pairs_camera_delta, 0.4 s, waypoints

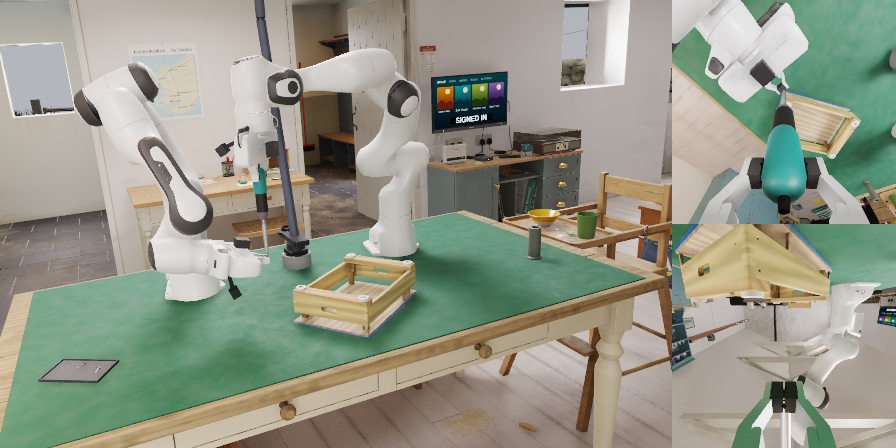R -190 92 1464, 90 6 42, -40 -22 89, 2. L -193 -124 1410, 7 96 26, 25 -27 93, 35. Camera 650, -6 -96 -27

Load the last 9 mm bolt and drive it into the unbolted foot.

R: position x=+0 y=+0 z=+0 grip=-2 | L: position x=+1 y=+2 z=-1 rotation rx=+0.3 ry=+4.8 rz=+1.4 grip=-10
